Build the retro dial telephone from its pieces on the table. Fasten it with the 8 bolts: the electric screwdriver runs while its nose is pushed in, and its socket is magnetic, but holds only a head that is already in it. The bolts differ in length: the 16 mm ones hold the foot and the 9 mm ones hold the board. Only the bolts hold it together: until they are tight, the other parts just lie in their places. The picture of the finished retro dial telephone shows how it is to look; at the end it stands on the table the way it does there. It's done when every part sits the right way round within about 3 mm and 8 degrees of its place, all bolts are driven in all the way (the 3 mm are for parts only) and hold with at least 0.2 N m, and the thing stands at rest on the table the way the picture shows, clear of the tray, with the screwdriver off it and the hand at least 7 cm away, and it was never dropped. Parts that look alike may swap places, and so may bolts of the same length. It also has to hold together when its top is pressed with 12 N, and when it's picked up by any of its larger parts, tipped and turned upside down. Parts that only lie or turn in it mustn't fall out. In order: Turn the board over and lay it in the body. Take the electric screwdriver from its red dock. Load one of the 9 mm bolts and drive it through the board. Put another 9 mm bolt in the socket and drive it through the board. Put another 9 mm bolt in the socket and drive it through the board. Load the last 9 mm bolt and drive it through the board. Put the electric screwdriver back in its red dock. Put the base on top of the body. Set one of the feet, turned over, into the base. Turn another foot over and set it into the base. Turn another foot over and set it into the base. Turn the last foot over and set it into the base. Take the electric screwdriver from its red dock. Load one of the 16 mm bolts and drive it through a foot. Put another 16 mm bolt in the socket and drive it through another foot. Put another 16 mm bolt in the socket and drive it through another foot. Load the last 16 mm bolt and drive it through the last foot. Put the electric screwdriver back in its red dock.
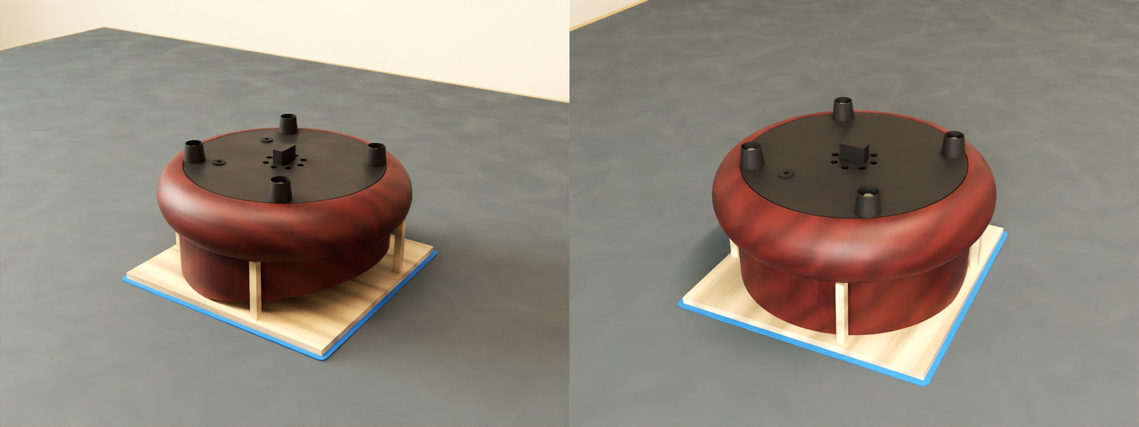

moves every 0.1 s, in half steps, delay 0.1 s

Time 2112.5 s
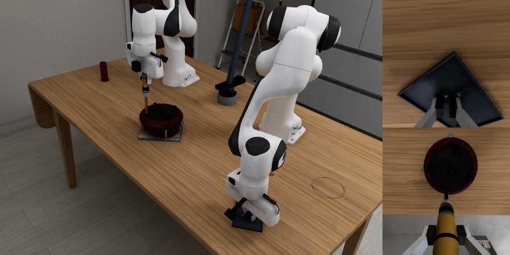C532 R458652578498600499566500425030e474555688 L554713454505600503437501578008e589577520

hold
hold
R498512501
hold
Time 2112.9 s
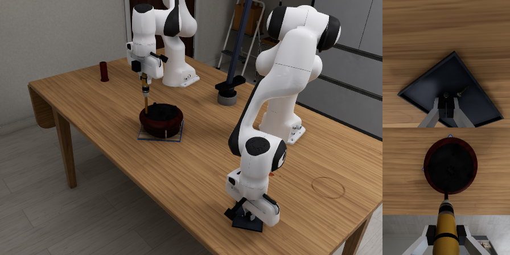C532 R458652578498600499566500425030e474555688 L554713454505600503437501578002e589577521

hold
hold
R500512500
hold
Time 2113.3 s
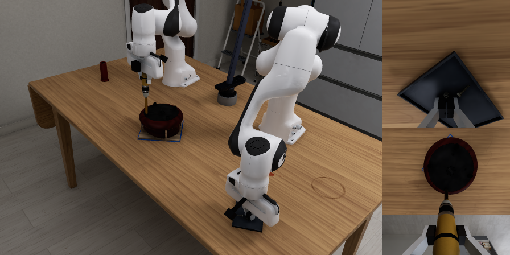C532 R458652578498600499566500425030e474555688 L554713454505600503437501578002e589577521

hold
hold
hold
hold
